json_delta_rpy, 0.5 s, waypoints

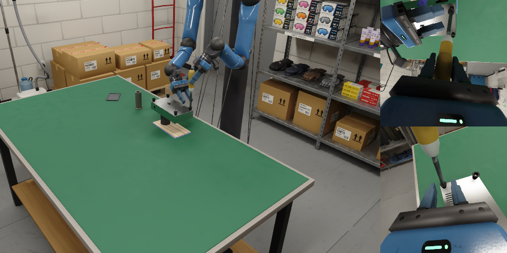R 513 206 188, 18 86 -48, 98 -20 0, 36. L 523 235 316, 57 -25 -78, 37 93 -2, 39. Base. Camera 1665 1482 965, -60 -64 -48, -75 67 3

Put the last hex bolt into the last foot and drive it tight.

{"right": {"position": {"x": 0.3, "y": 0.2, "z": -0.2}}, "left": {"position": {"x": 0.2, "y": 0.0, "z": -3.3}, "rotation": {"roll": 0.0, "pitch": 0.5, "yaw": 0.0}, "grip": 0.00}, "base": {"forward": 0.1, "left": 0.0, "turn_left": 0.0}}
